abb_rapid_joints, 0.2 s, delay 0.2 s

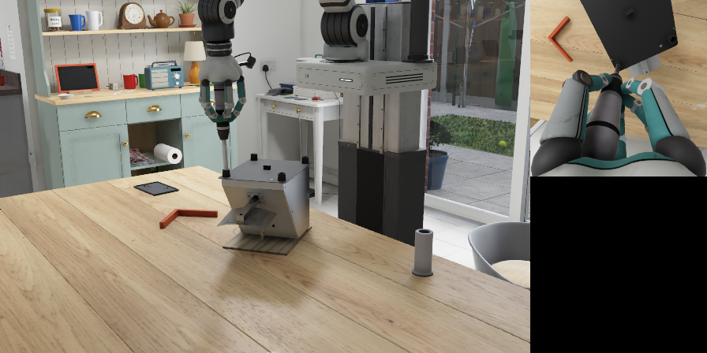R joints -19 34 94 -3 57 -24, 587 170 341, -6 -8 -99, 70 71 -10, 18, tips 0 -31 149, 15 -3 145, 5 7 141, -6 10 142, -18 4 145. Torso joints 835. Base. Camera 1339 1481 571, -54 -81 -24, -83 56 -2
MoveAbsJ [-19.1,34.2,94.0,-3.5,56.6,-24.3], vmax, fine, tool0;
g_MoveTo 17.8;
Set_thumb [0.0,-30.8,149.1];
Set_index [15.4,-2.9,145.5];
Set_middle [4.9,7.1,140.6];
Set_ring [-5.7,9.6,142.2];
Set_little [-17.7,3.5,144.8];
Set_torso [834.9];
Set_base [0.0,0.0,0.0];

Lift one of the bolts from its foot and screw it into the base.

MoveAbsJ [-19.4,33.7,94.9,-3.8,55.5,-30.8], vmax, fine, tool0;
g_MoveTo 2.6;
Set_thumb [-1.0,2.5,130.6];
Set_index [0.8,-3.3,137.9];
Set_middle [-3.5,-3.0,131.6];
Set_ring [3.8,-3.5,130.6];
Set_little [8.3,-15.5,131.8];
Set_base [-0.2,0.0,0.0];
